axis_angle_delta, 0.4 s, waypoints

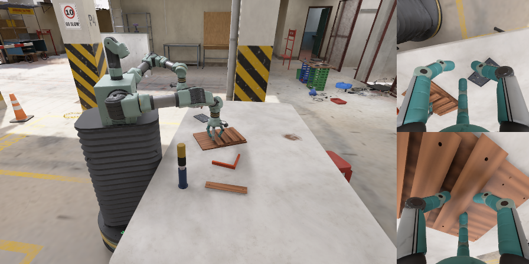R 574 -6 28, 1 0 -100, -99 -11 -1, 44, tips 0 -33 146, 24 15 146, -24 16 146. L 414 341 170, 0 0 -100, 0 100 0, 36, tips 0 26 147, 22 -13 146, -22 -13 147. Base. Camera 228 -1167 702, 18 87 -47, 98 -20 0

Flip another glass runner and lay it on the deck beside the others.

right position: 0.0 0.0 0.2; gripper: 3.0; thumb: 0.0 0.4 -0.1; index: -0.1 -0.4 -0.1; middle: 0.1 -0.3 -0.1
left position: 0.0 0.0 0.0; gripper: 3.6; thumb: 0.0 -0.1 0.0; index: -0.1 0.0 0.0; middle: 0.0 0.0 0.0
base: 0.0 0.0 0.0
